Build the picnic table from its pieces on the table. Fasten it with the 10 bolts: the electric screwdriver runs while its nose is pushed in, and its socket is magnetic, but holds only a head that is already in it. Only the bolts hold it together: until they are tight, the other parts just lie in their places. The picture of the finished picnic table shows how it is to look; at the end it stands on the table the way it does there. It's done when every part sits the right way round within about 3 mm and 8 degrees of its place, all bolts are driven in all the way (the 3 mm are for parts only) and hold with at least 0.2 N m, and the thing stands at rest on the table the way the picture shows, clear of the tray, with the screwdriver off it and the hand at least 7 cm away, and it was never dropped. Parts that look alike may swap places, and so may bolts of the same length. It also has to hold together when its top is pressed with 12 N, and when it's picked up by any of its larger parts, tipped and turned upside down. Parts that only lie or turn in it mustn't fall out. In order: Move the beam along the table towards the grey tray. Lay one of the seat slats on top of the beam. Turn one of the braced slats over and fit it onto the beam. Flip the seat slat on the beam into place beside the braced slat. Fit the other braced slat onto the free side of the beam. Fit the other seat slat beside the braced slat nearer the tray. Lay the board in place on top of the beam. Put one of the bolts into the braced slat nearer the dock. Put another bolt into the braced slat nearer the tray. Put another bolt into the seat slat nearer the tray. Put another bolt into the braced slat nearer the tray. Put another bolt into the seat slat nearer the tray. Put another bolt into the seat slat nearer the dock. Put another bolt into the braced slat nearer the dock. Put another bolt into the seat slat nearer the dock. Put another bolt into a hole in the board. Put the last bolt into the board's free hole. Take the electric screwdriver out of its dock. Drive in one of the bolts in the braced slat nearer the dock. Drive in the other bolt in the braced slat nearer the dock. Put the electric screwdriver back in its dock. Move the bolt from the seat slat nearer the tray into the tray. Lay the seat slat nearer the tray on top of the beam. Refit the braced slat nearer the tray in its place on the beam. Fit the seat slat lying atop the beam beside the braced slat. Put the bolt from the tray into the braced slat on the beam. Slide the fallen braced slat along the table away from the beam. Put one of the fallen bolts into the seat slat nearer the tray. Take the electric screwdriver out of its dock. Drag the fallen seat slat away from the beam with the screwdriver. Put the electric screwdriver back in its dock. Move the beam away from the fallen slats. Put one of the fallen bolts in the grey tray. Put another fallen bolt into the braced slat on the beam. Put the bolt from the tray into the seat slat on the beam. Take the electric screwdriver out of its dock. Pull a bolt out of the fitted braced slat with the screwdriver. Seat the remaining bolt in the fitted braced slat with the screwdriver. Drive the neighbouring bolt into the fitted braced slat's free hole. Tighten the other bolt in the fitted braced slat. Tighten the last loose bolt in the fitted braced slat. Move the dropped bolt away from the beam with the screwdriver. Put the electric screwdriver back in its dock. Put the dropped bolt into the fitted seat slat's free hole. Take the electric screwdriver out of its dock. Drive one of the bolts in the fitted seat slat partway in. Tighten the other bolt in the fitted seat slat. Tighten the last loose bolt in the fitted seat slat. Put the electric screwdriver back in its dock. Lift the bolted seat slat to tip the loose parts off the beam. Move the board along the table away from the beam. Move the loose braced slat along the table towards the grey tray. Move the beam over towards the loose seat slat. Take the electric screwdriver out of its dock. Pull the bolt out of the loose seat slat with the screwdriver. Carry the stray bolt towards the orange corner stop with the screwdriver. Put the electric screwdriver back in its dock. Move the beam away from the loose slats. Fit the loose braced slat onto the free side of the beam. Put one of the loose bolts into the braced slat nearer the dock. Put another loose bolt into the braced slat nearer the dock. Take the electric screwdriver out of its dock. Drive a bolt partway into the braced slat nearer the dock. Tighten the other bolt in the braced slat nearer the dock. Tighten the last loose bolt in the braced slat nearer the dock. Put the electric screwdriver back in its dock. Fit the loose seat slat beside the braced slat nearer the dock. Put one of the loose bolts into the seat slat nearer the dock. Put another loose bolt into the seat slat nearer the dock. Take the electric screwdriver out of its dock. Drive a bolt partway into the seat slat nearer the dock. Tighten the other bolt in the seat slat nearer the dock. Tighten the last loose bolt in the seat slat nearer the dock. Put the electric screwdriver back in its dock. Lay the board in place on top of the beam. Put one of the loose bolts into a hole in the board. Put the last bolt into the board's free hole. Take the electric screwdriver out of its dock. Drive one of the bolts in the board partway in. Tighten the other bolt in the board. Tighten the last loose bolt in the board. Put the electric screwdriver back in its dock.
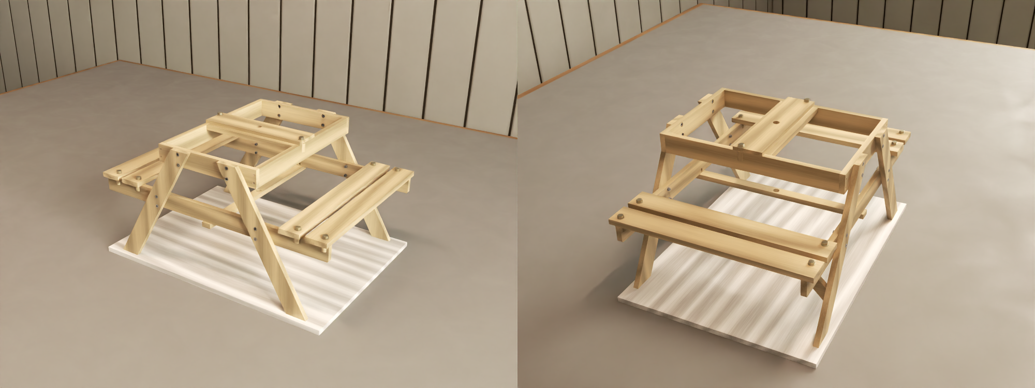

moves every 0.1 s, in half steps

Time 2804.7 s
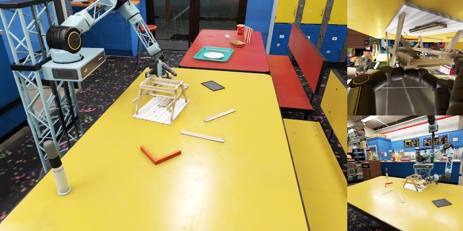C530 R472649635499517401600501500000t500487658i530611668m500509660r470610668e408542714

hold
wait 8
R500496500
R501494498503500499500
R501496498507500499500
R501498498509500500500
